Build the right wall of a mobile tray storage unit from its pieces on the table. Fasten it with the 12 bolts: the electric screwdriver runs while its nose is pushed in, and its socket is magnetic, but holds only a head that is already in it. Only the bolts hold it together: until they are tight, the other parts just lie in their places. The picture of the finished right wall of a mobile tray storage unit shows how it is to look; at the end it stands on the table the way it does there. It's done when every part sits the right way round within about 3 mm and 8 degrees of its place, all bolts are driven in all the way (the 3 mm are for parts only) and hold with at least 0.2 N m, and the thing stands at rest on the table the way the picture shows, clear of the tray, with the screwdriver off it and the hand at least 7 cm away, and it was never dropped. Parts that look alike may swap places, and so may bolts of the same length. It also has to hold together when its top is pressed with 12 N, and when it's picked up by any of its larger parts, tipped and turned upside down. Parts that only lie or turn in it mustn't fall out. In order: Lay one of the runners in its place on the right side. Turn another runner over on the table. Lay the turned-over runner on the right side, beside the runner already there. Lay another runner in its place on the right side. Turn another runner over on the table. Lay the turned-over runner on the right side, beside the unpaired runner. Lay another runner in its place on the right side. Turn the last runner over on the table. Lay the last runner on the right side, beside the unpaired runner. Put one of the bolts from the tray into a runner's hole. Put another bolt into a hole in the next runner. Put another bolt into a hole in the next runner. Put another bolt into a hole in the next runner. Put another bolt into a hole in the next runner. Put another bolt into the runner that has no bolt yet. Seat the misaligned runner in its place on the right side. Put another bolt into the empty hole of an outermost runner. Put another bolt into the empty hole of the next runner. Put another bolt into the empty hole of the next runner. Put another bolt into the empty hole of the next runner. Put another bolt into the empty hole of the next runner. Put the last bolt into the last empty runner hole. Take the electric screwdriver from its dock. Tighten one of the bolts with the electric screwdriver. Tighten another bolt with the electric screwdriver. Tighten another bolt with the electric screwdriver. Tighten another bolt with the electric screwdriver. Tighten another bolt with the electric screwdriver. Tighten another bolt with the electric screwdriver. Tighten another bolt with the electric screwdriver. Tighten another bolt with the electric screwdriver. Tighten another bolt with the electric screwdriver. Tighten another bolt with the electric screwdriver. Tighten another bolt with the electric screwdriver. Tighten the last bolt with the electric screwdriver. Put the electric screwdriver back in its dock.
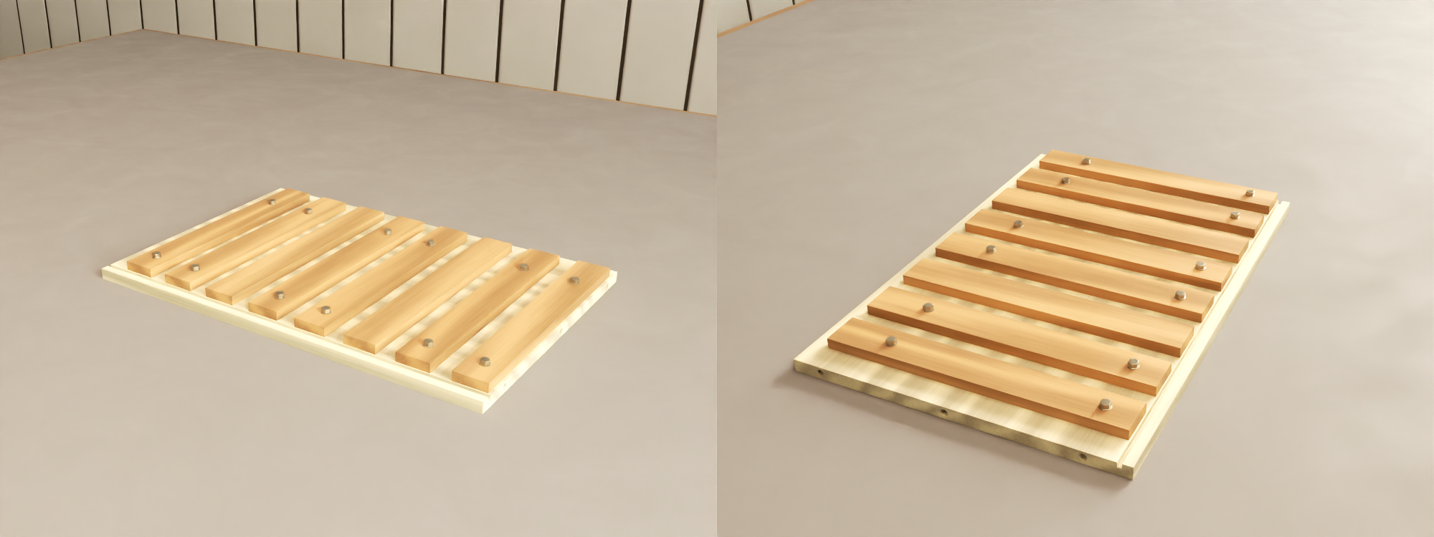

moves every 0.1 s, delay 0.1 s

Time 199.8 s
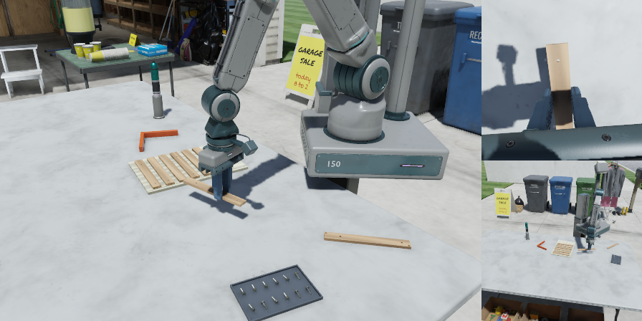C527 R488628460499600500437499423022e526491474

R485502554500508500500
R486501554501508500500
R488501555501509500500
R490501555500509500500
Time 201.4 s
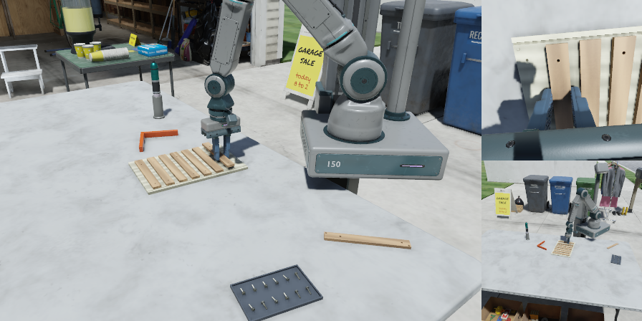C527 R485636524499600500413500451022e515495514

hold
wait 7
R500502500
R501505500
R501507500
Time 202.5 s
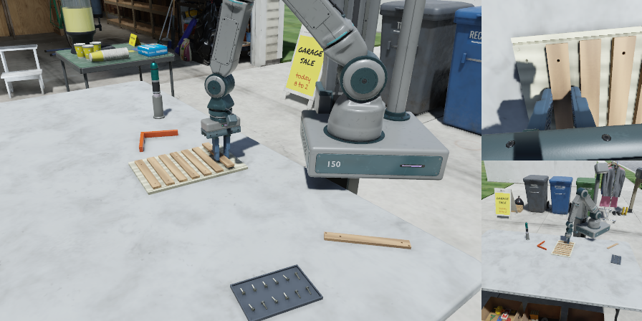C527 R485637524499600500413499451022e515496514

R501507500
R501505499
hold
hold
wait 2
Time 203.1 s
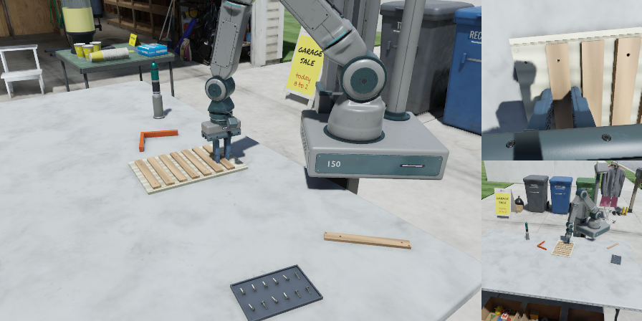C527 R485639524499600500413500451022e513497514

hold
R500502499
R500501499500500500515
R500500499500500500505
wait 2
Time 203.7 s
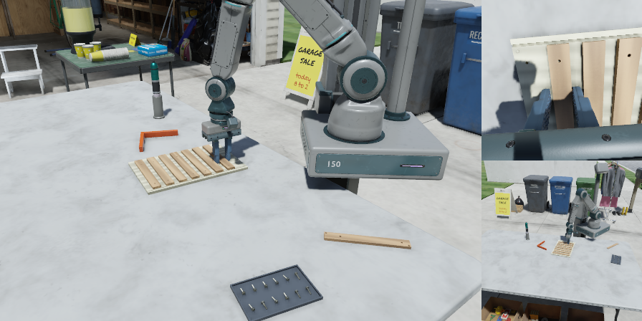C527 R485639524500600500413500451027e513497514

hold
hold
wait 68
R501493499
R503482497499499499500
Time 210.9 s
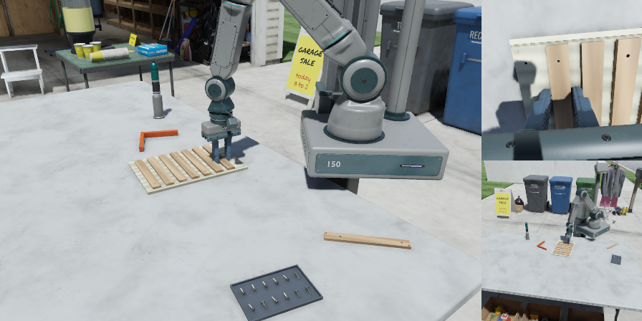C527 R485639524500600500413500451027e514496514

R506474486497497498500
R508474470495493497500
R508481455493491496500e515487492
R507490447493490494500
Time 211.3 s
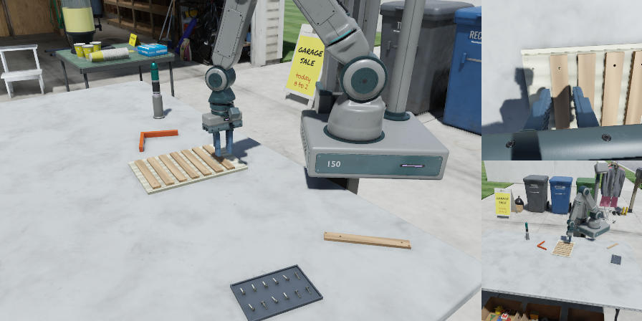C527 R488629515503600495416500446027e522489510

R507496446492489494500
R507499444492489494500
R511499446492489493500
R514499447492489493500
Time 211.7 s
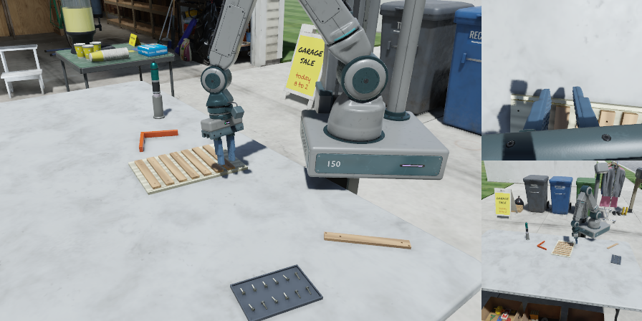C527 R491627492513598486425500433027e521490505

R518499448493489493500e493506492
R522499449493489493500
R526499451493489492500
R529500454494489492500
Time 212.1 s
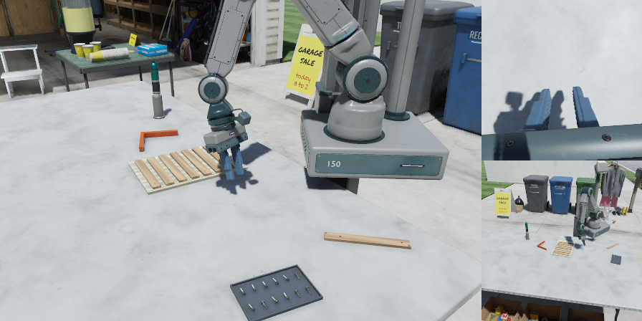C527 R499627471526594479437500422027e518492500

R533499456494489492500
R536498457494489492500
R540498459494489491504
R543499462495488490500
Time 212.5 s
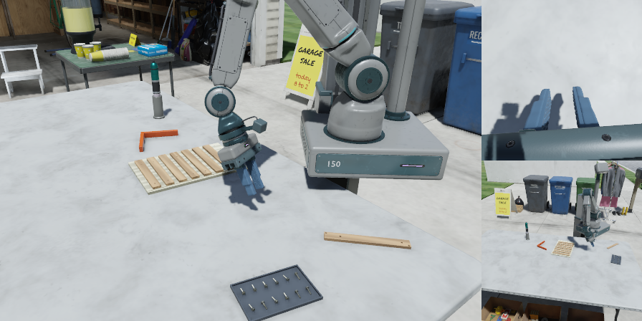C527 R514626453540589477451500413027e515495493

R546500467495488490508
R548500472495488490500
R550500476496488489504e488515485
R550499478497487489500
